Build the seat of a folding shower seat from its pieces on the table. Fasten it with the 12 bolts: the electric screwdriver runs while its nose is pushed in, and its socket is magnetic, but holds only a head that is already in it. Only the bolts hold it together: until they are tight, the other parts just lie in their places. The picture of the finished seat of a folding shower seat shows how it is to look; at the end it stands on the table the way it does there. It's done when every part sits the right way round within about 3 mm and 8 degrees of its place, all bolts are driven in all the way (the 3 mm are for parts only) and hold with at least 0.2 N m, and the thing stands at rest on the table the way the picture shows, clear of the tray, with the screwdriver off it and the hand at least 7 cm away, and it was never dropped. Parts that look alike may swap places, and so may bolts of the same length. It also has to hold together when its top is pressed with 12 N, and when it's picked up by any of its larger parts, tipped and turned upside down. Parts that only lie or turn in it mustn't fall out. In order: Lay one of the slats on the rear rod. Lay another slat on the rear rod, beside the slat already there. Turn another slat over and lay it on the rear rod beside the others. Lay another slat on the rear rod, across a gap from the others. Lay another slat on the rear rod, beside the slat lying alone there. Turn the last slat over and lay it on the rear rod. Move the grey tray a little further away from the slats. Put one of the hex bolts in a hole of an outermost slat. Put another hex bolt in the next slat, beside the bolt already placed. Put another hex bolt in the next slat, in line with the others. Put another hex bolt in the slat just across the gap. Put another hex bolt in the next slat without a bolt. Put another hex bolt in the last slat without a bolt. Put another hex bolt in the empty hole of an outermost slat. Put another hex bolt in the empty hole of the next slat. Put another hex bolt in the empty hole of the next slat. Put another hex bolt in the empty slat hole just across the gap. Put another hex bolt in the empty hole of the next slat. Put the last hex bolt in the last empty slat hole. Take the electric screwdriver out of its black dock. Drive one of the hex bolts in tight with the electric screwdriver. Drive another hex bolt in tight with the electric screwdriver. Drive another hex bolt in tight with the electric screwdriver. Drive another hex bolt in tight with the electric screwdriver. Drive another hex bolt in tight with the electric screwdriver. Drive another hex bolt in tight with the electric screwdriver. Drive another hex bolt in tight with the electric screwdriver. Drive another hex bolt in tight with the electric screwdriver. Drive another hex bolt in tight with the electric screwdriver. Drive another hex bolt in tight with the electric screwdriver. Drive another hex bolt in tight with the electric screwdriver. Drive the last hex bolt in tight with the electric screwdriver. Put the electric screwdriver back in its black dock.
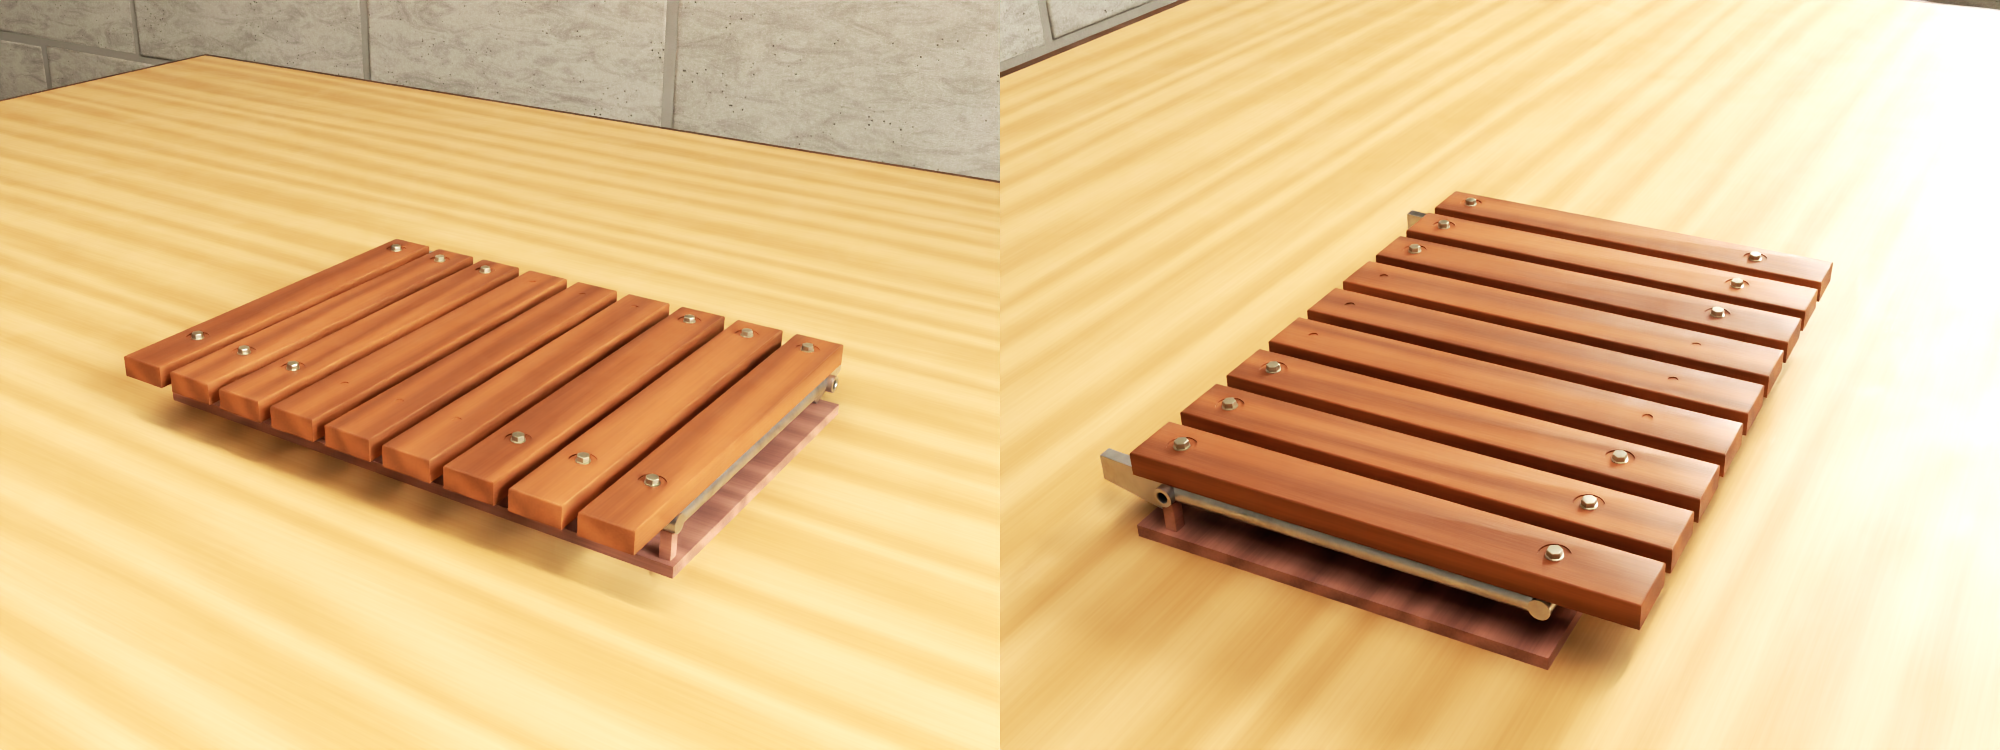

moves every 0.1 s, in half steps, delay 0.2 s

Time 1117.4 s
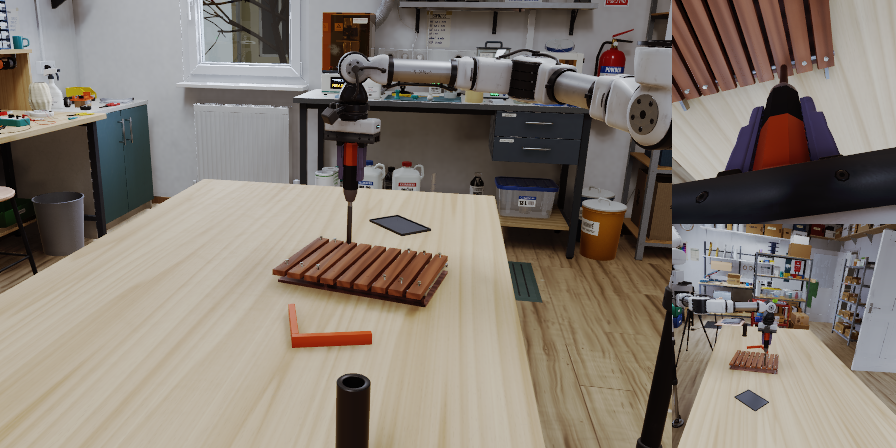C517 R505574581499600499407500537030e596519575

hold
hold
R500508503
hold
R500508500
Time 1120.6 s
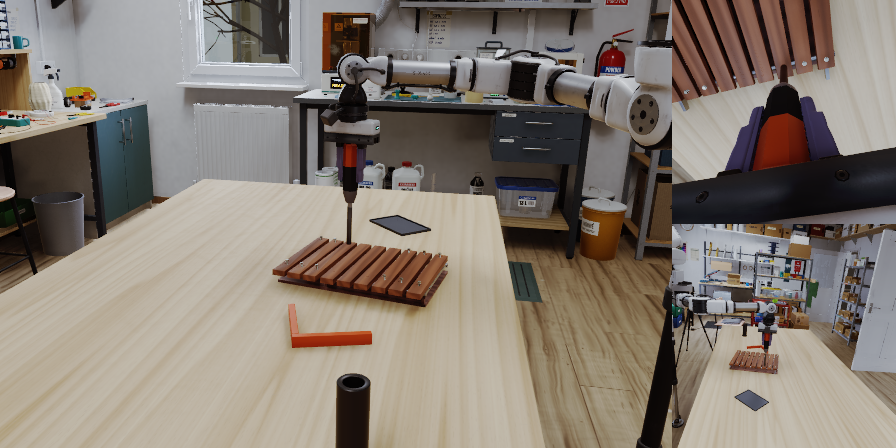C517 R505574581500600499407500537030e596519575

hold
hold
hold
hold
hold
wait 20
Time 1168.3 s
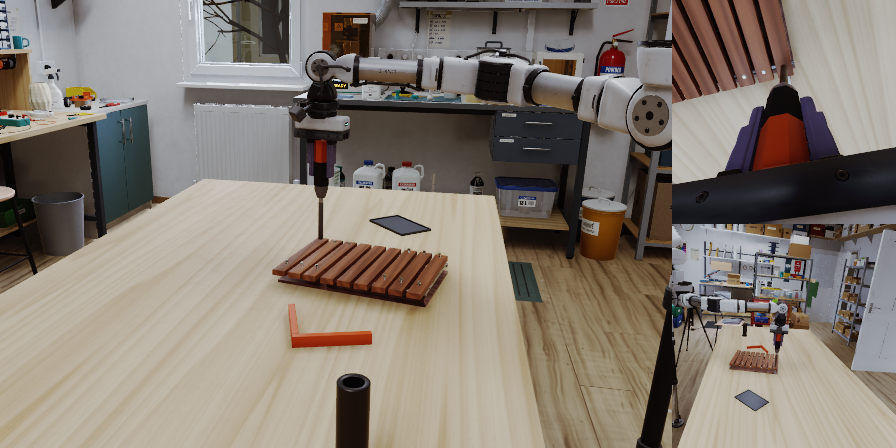C517 R489574587500600500407500538030e577519566

hold
R500510500
hold
hold
hold
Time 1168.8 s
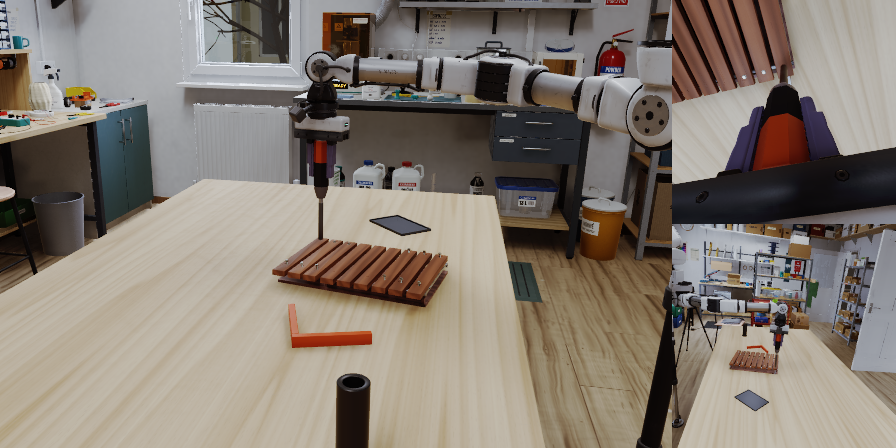C517 R489574587500600500407500538030e577519566

hold
hold
hold
hold
hold
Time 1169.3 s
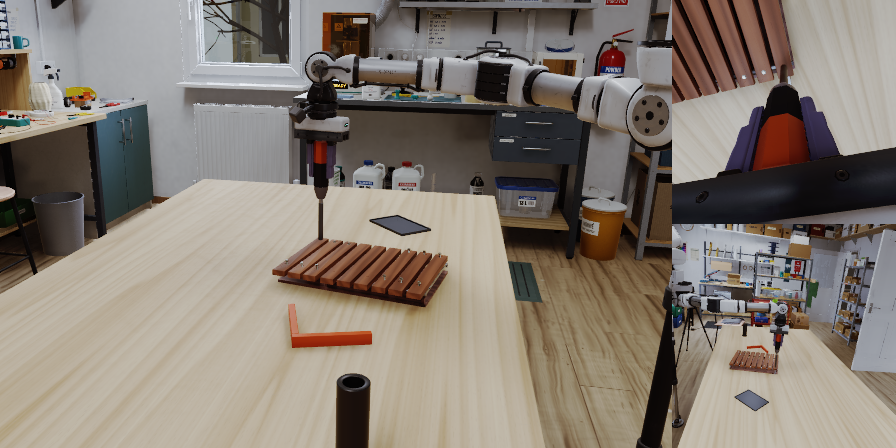C517 R489574587500600500407500538030e577519566

R502508501
hold
hold
hold
hold
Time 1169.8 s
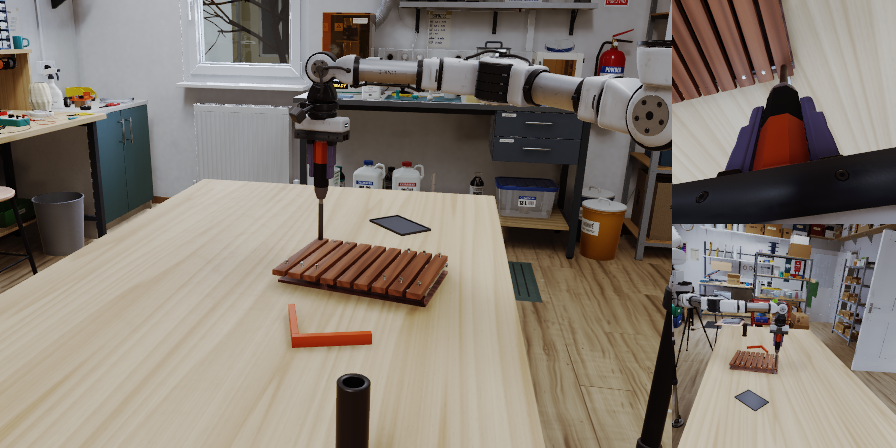C517 R489574587500600500407500538030e577519566

hold
hold
hold
hold
hold
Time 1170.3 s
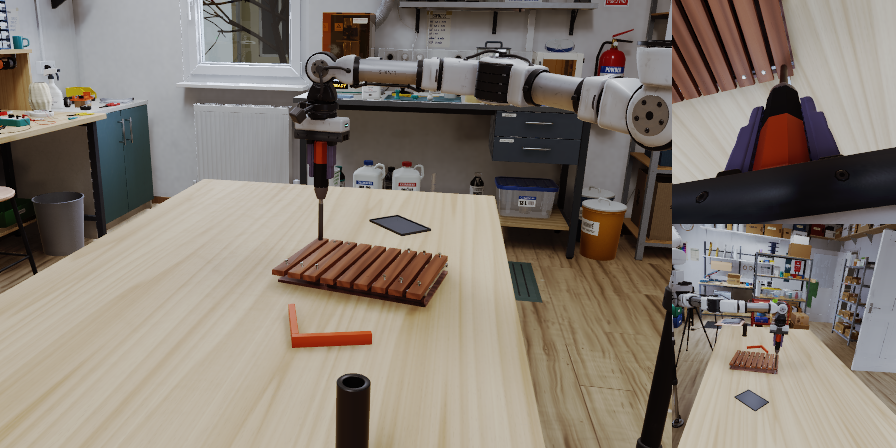C517 R489574587500600500407500538031e577519566

hold
hold
hold
hold
hold
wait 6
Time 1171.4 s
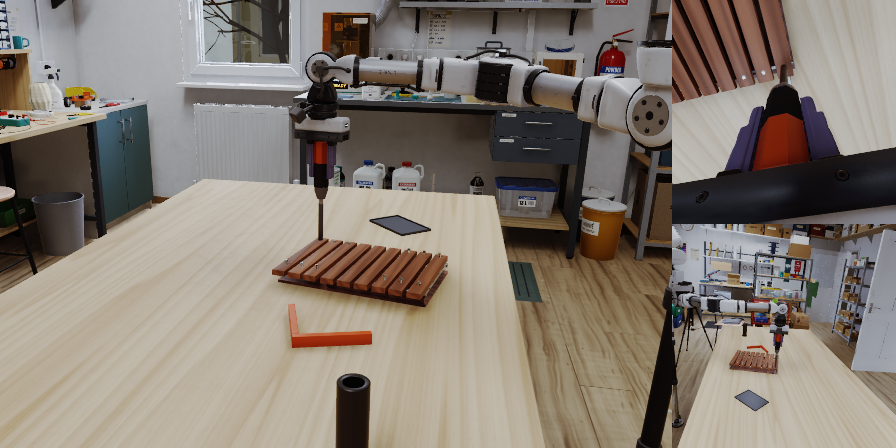C517 R489574587500600500407500538031e577519566

hold
hold
hold
hold
hold
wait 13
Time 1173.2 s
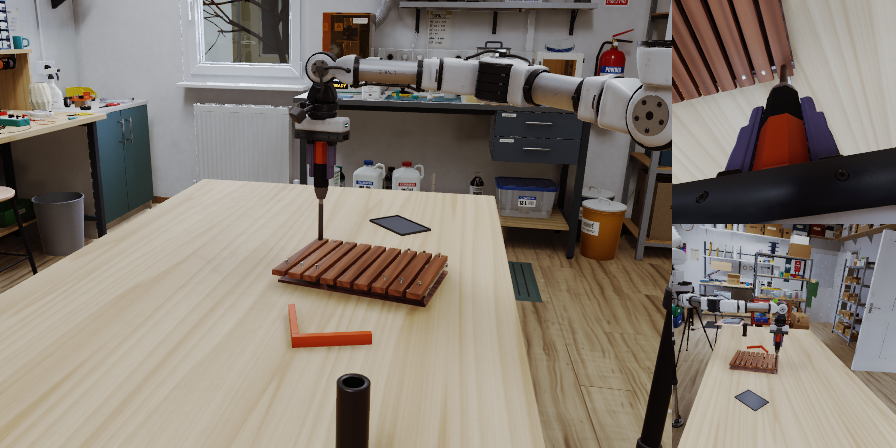C517 R489574587500600500407500538031e577519566

hold
hold
hold
hold
hold
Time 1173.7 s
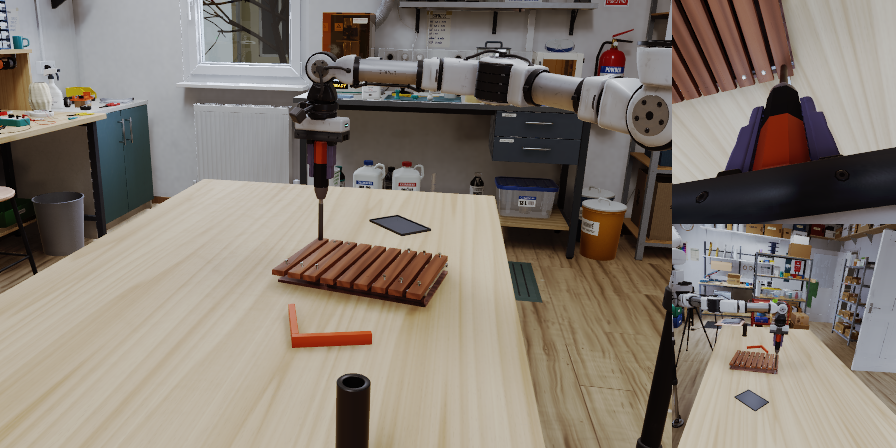C517 R489574587500600500407500538030e577519566

hold
hold
hold
hold
hold
